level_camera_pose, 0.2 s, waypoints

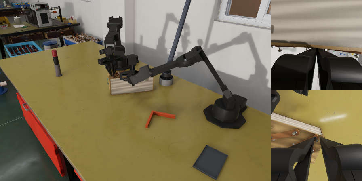R -142 516 1086, 2 100 -2, -83 0 -56, 13. L -25 529 1113, -9 31 95, -99 1 -10, 0. Camera 664, 0 50 86, 100 -1 0
R465629522502600498417500444013 L494632528491531595401501490000

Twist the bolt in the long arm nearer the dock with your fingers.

R465630522
